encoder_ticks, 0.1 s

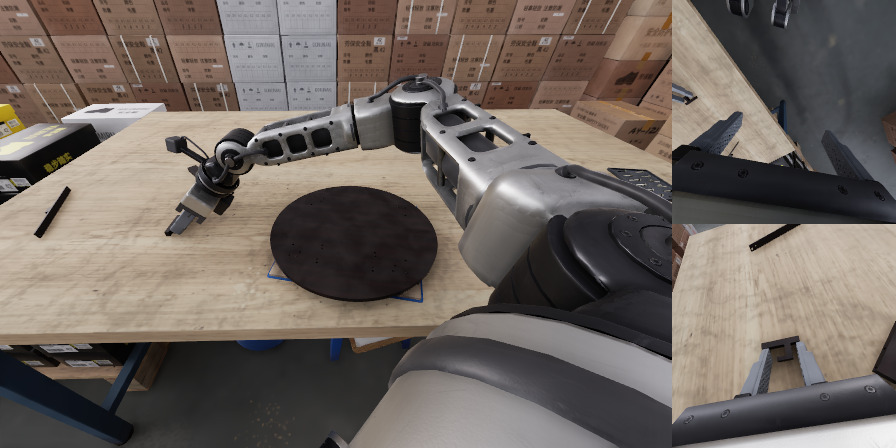R joints 94 44 -106 87 -84 31 -4, 605 -143 16, 51 49 -71, 69 -72 0, 35. L joints 128 28 -99 58 -65 115 -146, 491 215 309, 1 0 -100, 0 100 0, 110. Torso joints 228. Base. Head -46 40. Camera 99 -61 350, 53 -55 -64, -72 -70 0
3114,2551,837,3035,1092,2406,2006,35,3507,2362,922,2712,1305,3356,385,110,228,0,0,2048,1526,2502

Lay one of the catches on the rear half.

3111,2552,841,3032,1102,2409,1998,26,3507,2362,922,2711,1305,3356,384,110,227,0,0,2048,1527,2502
